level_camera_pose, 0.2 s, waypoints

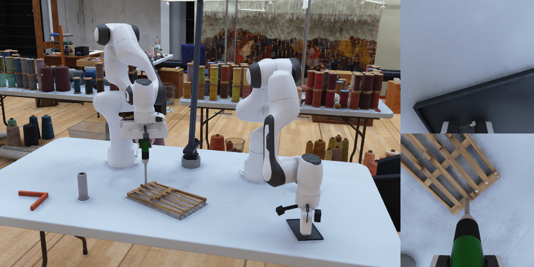R -230 591 1713, 0 100 0, -98 0 -19, 32. L 398 787 1356, 0 100 0, 23 0 97, 15. Camera 808, 1 30 95, 100 -2 0
R442648678500600500402500481032 L600697589500600500523500597015

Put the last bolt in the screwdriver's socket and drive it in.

R442649678500600500402500481000 L600698589500600500522500598013
